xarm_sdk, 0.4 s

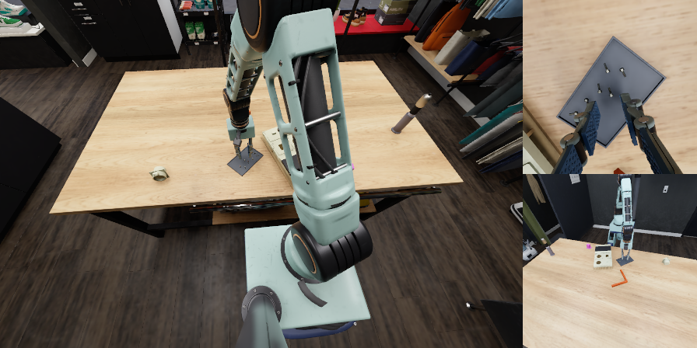R 457 160 808, -1 0 -100, -10 99 0, 32. Base. Camera -13 129 1430, 50 -5 -87, -9 -100 0
arm.set_servo_cartesian([457.3, 160.1, 807.9, -179.9, -0.4, -174.0])
arm.set_gripper_position(194)
base.move(0.0, 0.0, 0.0)

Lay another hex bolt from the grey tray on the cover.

arm.set_servo_cartesian([455.4, 165.9, 795.0, -180.0, -0.4, -171.4])
base.move(0.0, 0.2, 0.0)
